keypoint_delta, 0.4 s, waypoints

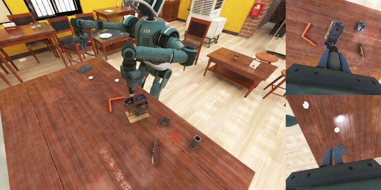R -496 490 1057, 0 100 0, -75 0 -66, 9. L -64 471 552, 0 100 0, 67 0 -75, 30. Base. Camera 766, 0 70 72, 100 -1 0

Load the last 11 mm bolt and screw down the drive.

R500500500503500503497500497 L499501501479499524519499479
